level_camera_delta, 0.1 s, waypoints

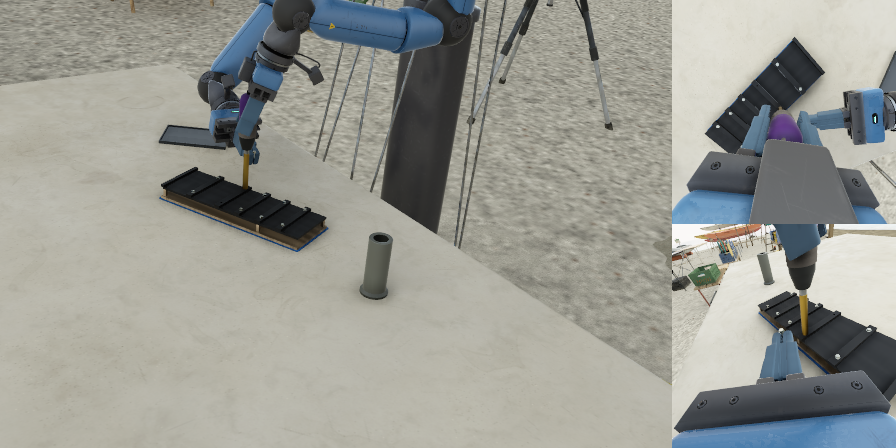R -105 663 1461, 44 29 -85, -89 -1 -46, 2. L -116 568 1396, -34 94 -3, -9 0 100, 37. Base. Camera 735, 5 48 88, 100 -9 0

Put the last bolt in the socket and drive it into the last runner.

R502502495500500500499 L500505500500500500490 B500500500
